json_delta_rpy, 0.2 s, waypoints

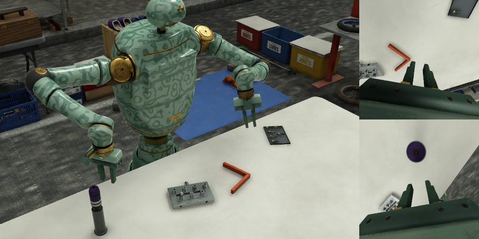R 327 -489 194, 0 0 -100, -90 -44 -1, 32. L 459 145 189, 32 -6 -94, 71 68 20, 21. Base. Camera 1303 -1056 1132, -62 58 -54, 69 72 -1

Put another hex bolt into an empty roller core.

{"right": {"position": {"x": 0.1, "y": 0.1, "z": 0.1}}, "left": {"position": {"x": 2.5, "y": 32.7, "z": -8.8}, "rotation": {"roll": -1.7, "pitch": 1.5, "yaw": 19.9}}}
